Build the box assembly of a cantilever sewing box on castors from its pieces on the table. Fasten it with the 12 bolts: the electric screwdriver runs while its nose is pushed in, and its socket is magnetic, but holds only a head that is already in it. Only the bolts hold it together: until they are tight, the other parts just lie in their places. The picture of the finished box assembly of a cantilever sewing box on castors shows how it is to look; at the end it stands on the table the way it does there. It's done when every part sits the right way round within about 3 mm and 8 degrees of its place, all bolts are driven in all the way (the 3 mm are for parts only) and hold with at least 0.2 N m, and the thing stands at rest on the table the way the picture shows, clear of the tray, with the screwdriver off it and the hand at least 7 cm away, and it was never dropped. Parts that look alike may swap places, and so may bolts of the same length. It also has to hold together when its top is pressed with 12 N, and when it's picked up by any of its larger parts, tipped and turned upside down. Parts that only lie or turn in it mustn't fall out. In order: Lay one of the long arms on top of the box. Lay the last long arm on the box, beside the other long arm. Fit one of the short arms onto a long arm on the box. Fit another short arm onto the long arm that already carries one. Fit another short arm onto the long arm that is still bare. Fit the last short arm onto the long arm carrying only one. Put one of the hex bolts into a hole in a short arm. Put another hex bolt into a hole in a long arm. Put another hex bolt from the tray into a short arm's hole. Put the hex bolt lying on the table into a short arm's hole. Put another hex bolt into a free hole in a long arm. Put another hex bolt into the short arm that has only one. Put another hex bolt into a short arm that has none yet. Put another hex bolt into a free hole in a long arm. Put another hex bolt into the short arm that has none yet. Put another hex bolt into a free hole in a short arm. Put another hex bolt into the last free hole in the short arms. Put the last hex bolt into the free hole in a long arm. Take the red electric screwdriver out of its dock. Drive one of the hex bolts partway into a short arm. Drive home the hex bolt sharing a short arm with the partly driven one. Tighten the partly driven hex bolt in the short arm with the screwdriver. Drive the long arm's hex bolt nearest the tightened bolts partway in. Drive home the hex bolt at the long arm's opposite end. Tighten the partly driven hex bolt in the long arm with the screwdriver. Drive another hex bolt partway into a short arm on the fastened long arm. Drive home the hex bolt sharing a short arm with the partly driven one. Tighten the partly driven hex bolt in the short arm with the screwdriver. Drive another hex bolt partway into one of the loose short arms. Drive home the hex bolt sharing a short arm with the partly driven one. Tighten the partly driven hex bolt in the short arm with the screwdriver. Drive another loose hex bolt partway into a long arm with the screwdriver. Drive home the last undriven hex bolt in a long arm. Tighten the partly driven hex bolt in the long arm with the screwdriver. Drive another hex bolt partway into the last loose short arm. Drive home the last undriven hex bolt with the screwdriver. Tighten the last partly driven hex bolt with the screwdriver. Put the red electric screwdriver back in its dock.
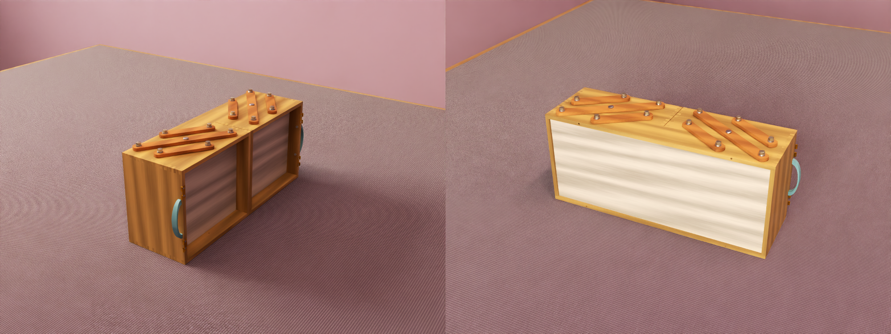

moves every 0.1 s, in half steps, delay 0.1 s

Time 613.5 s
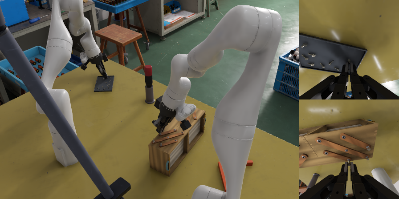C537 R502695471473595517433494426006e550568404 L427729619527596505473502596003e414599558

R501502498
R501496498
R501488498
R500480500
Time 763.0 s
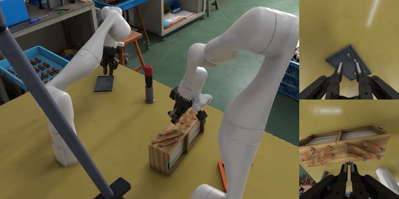C537 R516689476474595519433497426006e558568400 L432723620484596479583502445030e459631561

L498500499
hold
hold
hold
hold
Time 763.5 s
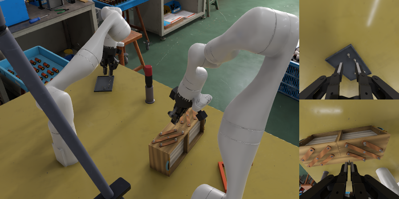C537 R516689476474595519433497426006e558568400 L432723619484596479583502445030e459632561

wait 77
L500500500500500500481
hold
hold
hold
hold
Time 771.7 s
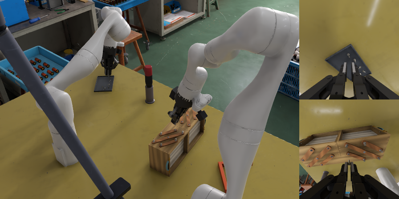C537 R516689476475595519433497426006e558568400 L432723619484596479583502445011e459632561

L501500498500496500500
L501502496500490500500
L502504491500482500500
L503506490500476500500
